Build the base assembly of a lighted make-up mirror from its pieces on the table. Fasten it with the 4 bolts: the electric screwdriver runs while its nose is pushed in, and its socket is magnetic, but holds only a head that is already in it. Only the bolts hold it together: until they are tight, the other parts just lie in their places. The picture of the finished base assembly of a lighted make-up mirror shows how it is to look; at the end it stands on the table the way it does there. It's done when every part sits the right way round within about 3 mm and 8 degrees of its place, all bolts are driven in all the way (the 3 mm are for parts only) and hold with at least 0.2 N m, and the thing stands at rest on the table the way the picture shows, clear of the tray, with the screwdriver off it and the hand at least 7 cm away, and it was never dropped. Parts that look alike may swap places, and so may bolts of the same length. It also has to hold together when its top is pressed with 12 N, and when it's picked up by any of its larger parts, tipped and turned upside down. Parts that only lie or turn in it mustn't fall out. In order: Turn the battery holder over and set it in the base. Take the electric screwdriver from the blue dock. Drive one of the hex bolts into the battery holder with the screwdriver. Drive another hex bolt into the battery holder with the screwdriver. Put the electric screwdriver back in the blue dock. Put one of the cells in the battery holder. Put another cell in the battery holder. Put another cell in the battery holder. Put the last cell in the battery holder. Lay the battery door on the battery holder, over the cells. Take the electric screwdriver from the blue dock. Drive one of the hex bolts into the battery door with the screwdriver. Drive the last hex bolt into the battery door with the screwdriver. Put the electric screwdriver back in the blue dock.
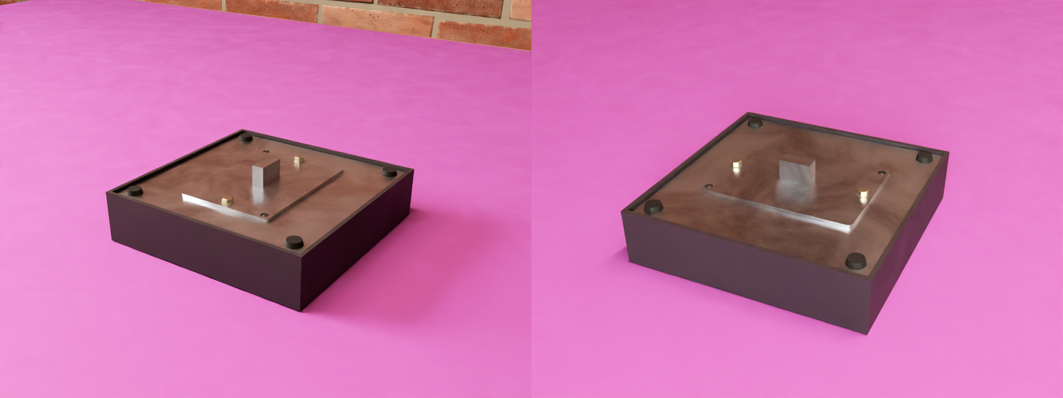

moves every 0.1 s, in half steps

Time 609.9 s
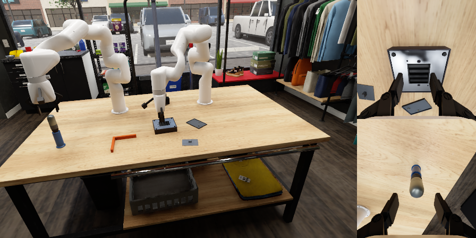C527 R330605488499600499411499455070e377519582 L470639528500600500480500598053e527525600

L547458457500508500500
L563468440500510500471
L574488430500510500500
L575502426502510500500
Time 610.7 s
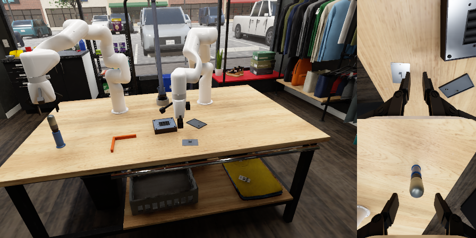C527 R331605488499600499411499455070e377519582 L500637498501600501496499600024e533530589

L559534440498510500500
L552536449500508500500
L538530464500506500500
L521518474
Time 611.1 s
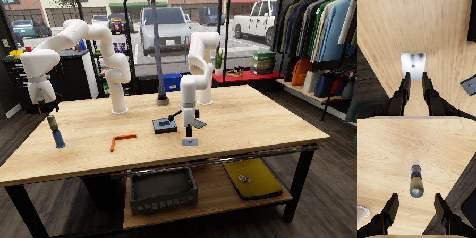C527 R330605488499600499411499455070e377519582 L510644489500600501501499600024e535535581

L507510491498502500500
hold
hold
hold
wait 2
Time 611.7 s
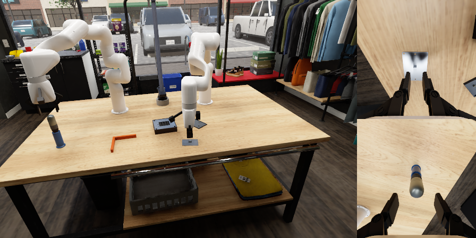C527 R330605488499600499411499455070e377519582 L511645488501600500502500600024e535536580

hold
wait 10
L500506498
L502516496
L502528496500500500503
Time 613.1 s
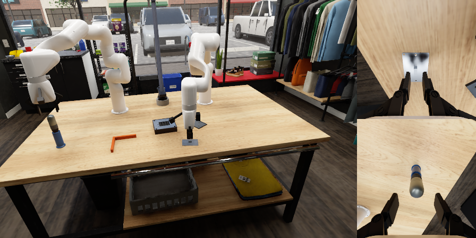C527 R330605488499600499411499455070e377519582 L511647488501600500502500600024e535537579

L500530496
L498528498500500500494
L500522498
L502518500
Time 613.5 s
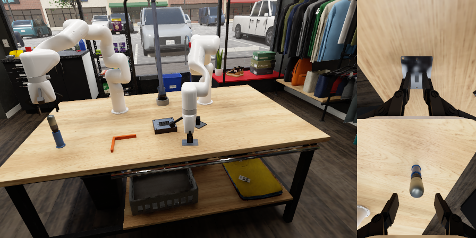C527 R330605488499600499411499455070e377519582 L511653487501600500502500600019e535540576

hold
L500500500
hold
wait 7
L500500500500500500482
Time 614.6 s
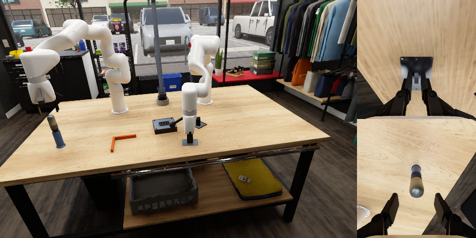C527 R330605488499600499411499455070e377519582 L511653487501600500502500600018e535540576

hold
hold
hold
hold
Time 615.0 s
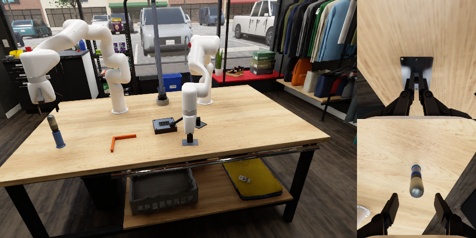C527 R330605488499600499411499455070e377519582 L511653487501600500502500600008e535540576

hold
hold
hold
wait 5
L500490500
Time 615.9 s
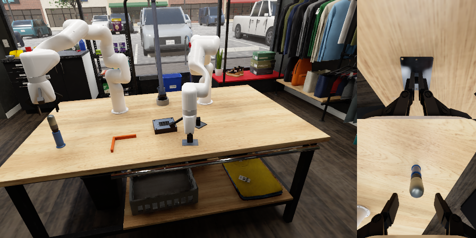C527 R330605488499600499411499455070e377519582 L511653487501600500502500600007e535540576

L500476500
L498460500
L498454502
L498460502
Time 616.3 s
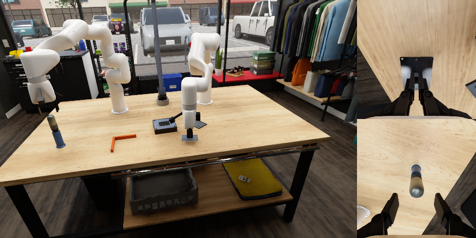C527 R330605488499600499411499455070e377519582 L511645487501600500502500600007e536537579

L500470498
L500482500
hold
hold
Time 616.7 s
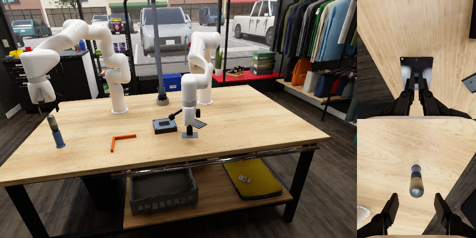C527 R330605488499600499411499455070e377519582 L511642487501600500502500600007e536535580

hold
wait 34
L498494504
L491480511500498500500
L479466522500496500500
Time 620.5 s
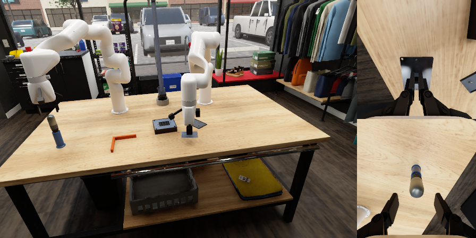C527 R330605488499600499411499455070e377519582 L510640489501600500501500600007e536534582

L461454540500492500500
L450456555500490500500
L436466569500490500500
L429484577502490500500
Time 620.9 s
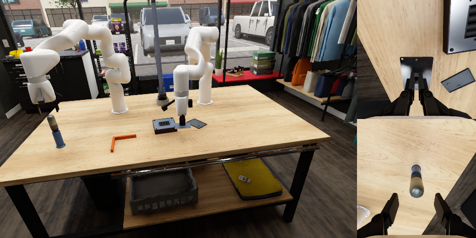C527 R330605488499600499411499455070e377519582 L500631500500600499494501600007e535528591

L427496579502490500500
L429504579502488500500
L431510579500490500500
L435524577500490500500
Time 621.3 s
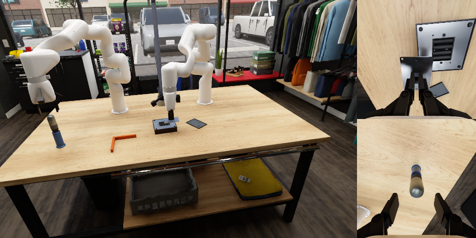C527 R330605488499600499411499455070e377519582 L484632517500600500486500599007e533524599

L444536566500490500500e480498518
L456540556500492500500
L470534539500494500500
L481522524500496502500
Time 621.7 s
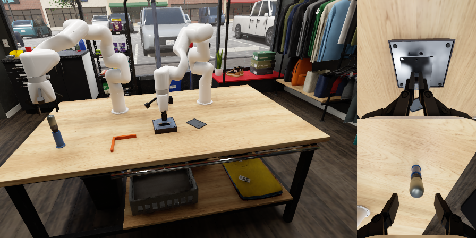C527 R330605488499600499411499455070e377519582 L474640529501600500480500598007e529524601

L491510513
L498502504
hold
hold
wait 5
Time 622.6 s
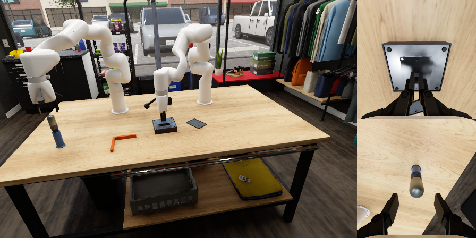C527 R330605488499600499411499455070e377519582 L473641531500600500479500598007e528524601

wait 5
L500500500500498500500
hold
L502506500
L504510500
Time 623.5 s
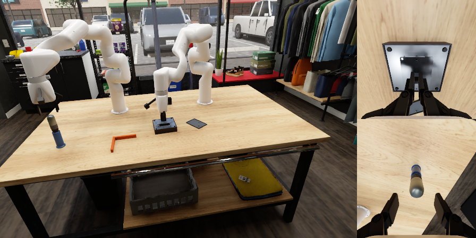C527 R330605488499600499411499455070e377519582 L473642531500600500479500598007e528525601

L506512503
L502510500
L500512502
L500512502
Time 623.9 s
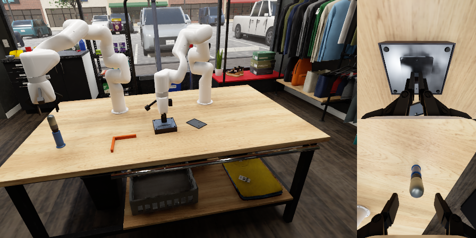C527 R330605488499600499411499455070e377519582 L473644531500600500478500598007e528525600

L500508500
L500508500
L500506500
L500506500
hold
L500500500
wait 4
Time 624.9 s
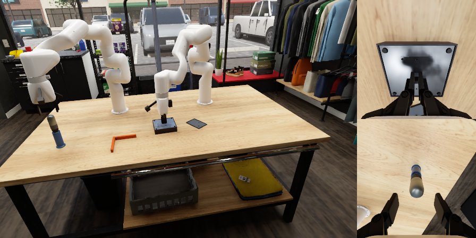C527 R330605488499600499411499455070e377519582 L473646531500600500479500598007e527526599

hold
hold
hold
hold
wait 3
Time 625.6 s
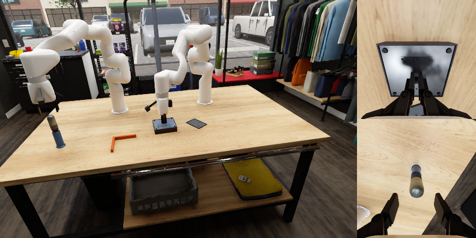C527 R330605488499600499411499455070e377519582 L473646531500600500479500598007e527526599

hold
L500500500500500500514
L502500502500500500513
hold
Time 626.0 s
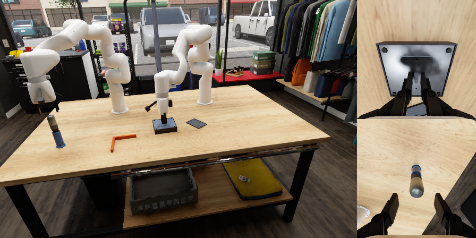C527 R330605488499600499411499455070e377519582 L473646531500600500479500598021e528525599

L500500500
hold
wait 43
L500498500
L500482502
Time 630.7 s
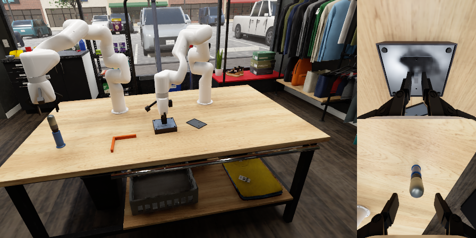C527 R330605488499600499411499455070e377519582 L473645531500600500479500598020e528525599

L500464502
L506456501500496500500
L518462502500490498500
L534472502500478496500
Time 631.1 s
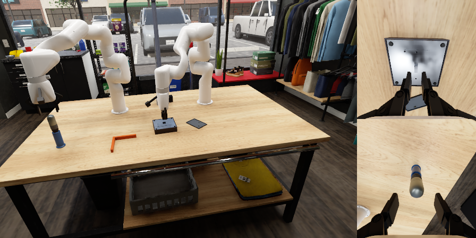C527 R330605488499600499411499455070e377519582 L475637531500600500475500597020e531523604

L550484501502468496496
L560492501502464496500
L563496499502464496490
L560500501502464496500
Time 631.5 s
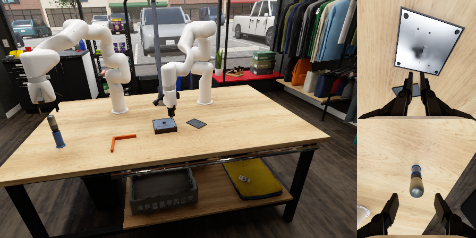C527 R330605488499600499411499455070e377519582 L487635532503600501451500587010e535520608

L564506501505462494500
L562508505504464496500
L564510505502464496500
L562514505502462496500
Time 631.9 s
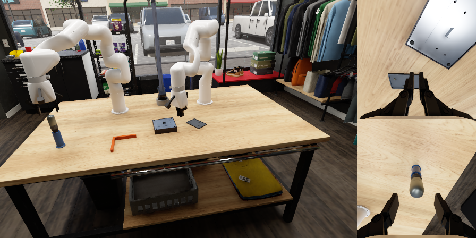C527 R330605488499600499411499455070e377519582 L501636533505600505429500570010e538519610

L558514504504464496500
L560514503504464496500
L556516504504464498500
L558522504504462498500
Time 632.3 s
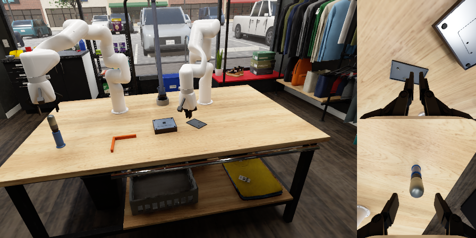C527 R330605488499600499411499455070e377519582 L513640534505599509412500548010e540519610

L556524502504464498500
L550526503504466498500
L544526503504468498500
L534524504502476498500
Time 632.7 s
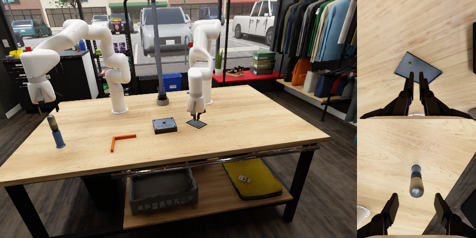C527 R330605488499600499411499455070e377519582 L525645534503599514403500523010e541520608

L524516503502484498500
L512506499
L506502499500498500500
hold
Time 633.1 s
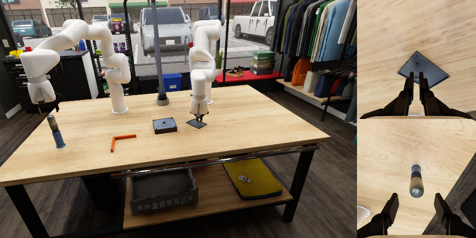C527 R330605488499600499411499455070e377519582 L528647535502599515401500515010e541520606

hold
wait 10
R500502500
R500518500
R500534498500500500493
